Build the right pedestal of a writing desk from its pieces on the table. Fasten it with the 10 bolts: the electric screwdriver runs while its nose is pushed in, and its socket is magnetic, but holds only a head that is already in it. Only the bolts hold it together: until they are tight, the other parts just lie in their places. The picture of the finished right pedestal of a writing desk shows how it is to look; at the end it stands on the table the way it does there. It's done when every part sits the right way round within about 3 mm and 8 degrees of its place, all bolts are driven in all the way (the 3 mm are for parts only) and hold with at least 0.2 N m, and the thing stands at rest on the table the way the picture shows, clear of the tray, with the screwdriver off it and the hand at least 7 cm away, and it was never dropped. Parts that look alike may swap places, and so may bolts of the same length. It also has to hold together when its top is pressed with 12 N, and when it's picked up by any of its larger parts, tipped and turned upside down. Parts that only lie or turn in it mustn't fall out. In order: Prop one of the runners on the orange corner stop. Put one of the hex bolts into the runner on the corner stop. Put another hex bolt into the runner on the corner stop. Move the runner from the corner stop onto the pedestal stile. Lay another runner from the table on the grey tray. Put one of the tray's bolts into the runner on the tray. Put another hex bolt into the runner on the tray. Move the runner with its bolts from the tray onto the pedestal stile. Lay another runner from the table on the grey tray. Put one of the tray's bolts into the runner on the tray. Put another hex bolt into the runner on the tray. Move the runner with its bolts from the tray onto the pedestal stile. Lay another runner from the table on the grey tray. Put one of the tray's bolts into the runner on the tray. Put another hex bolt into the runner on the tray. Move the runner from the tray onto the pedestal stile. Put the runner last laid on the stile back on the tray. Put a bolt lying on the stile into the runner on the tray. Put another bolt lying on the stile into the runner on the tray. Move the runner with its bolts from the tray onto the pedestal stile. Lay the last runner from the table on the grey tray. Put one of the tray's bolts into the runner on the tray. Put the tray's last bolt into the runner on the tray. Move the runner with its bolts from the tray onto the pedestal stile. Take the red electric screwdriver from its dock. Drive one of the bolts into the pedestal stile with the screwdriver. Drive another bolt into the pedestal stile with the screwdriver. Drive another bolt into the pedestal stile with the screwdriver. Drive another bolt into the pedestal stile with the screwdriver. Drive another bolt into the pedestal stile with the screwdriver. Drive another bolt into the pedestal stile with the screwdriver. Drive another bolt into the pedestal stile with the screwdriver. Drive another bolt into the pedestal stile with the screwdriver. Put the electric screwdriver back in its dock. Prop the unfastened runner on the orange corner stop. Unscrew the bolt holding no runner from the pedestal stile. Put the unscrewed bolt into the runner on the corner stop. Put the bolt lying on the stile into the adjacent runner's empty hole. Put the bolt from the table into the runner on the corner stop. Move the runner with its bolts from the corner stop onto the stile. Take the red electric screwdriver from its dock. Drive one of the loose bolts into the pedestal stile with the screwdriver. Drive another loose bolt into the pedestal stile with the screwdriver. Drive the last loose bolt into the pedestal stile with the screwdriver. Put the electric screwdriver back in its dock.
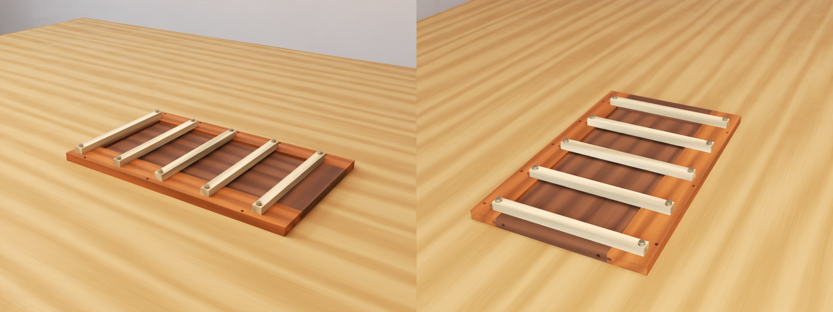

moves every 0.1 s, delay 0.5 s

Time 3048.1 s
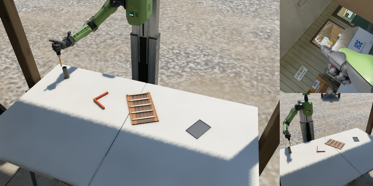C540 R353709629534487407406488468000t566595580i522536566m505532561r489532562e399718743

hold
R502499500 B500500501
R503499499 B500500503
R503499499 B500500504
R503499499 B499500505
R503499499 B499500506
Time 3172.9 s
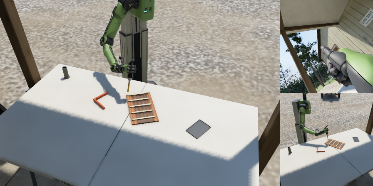C540 R500730593599494485484451415000t566595580i522534564m505531558r489529555e435727685

R486503498 B522499448
R487503499499500501500 B525499443
R488504499499500501500 B527498437
R488504499 B528498432
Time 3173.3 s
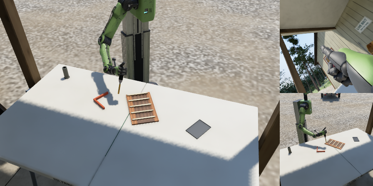C540 R481732587597494475476449417000t566595580i522534564m505531558r489529555e430726685

R488503501500501501500 B530498429
R490502502 B531498426
R491502502 B533498422
R492502502499500501500 B534497420
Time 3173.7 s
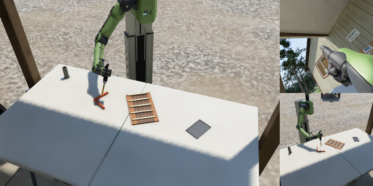C540 R452734585591495458462449423000t566595580i522534564m505531558r489529555e423724688

R493501503 B534497418
R495501503 B534497418
R497500502 B535497418
R499500501 B536497417
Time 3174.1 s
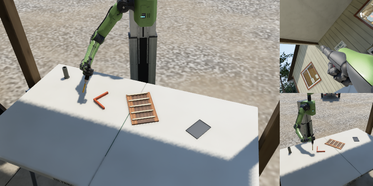C540 R421735589581496441447449432000t566595580i522534564m505531558r489529555e417724693

B535497418
B534497419
R501499499 B533497421
R503498498 B532497424
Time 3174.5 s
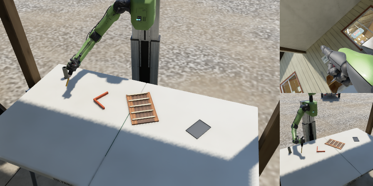C540 R382736605560495421431448450000t566595580i522534564m505531558r489529555e410723704

R504498496 B531497427
R505498494 B530497431
R505497493501500500500 B528498435
R506496492 B526498440
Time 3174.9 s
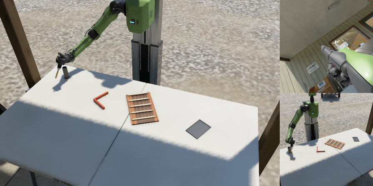C540 R358736623542495409421448467000t566595580i522534564m505531558r489529555e407723713

R506496491 B524498444
R506496491500500500500 B522498449
R506496491 B519498455
R506496489500499500500 B516499461
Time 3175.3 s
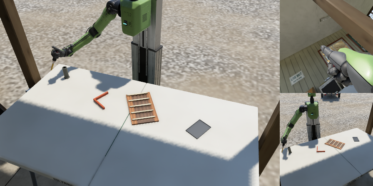C540 R338735646518495402416448487000t566595580i522534564m505531558r489529555e407723726

R507495488 B513499467
R507494488500500500500 B511499472
R506495489500500499500 B508499478
R506495488 B505499486
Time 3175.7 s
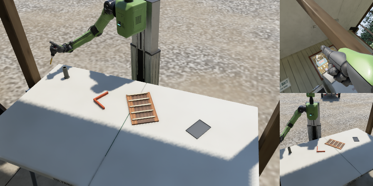C540 R330734661503495400414449500000t566595580i522534563m505531558r489529555e410724732

R507495487500500500500 B502499493
R507494488500500500500
R505495490
R503497494500500500500
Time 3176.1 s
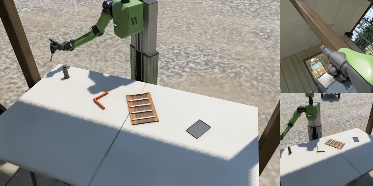C540 R327732666495494400414450507000t566595580i522534563m505531558r489529555e413726735

R502499498
R501499499
R501498499
hold
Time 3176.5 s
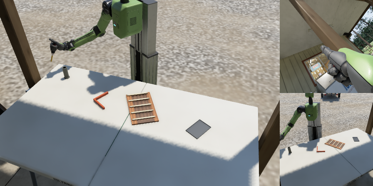C540 R329730662494494400414450509000t566595580i522534563m505531558r489529555e415727735

hold
R501499500
R500499500 B500500500
hold
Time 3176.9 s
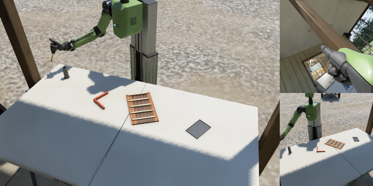C540 R329730662493493400414450509000t566595580i522534563m505531558r489529555e415727735

hold
R502498499
R506493498501498501500
R511486496501496501500
R518479490502494500500
R522476484502494497500
R522477477501496491500
